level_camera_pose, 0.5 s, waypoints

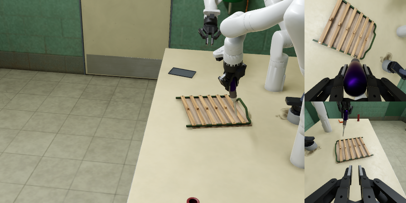R 326 635 1847, -10 56 -83, -99 0 12, 15. L 354 654 1362, 16 92 34, 81 -32 48, 37. Camera 884, 1 48 88, 100 -3 0
R582659712490556417401500512015 L589664590516592534581468548037

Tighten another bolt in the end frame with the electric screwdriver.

L609664599491598520586497550000
